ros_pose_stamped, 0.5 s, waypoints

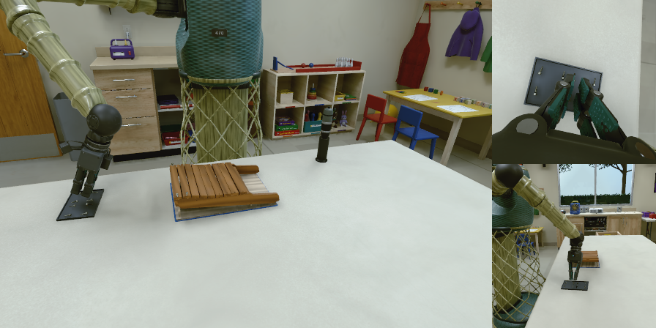R 671 -411 51, 1 -44 -90, -100 -7 2, 12. Base. Camera 1463 4 517, -89 8 -45, 8 100 2
pose: {position: {x: 0.6711, y: -0.4113, z: 0.0506}, orientation: {x: 0.716, y: -0.661, z: 0.156, w: 0.161}}
gripper: {position: 0.0118}
base: {forward: 0.0000, left: 0.0000, turn_left: 0.000}

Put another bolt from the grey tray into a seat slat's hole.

pose: {position: {x: 0.6702, y: -0.4068, z: 0.0469}, orientation: {x: 0.700, y: -0.648, z: 0.211, w: 0.211}}
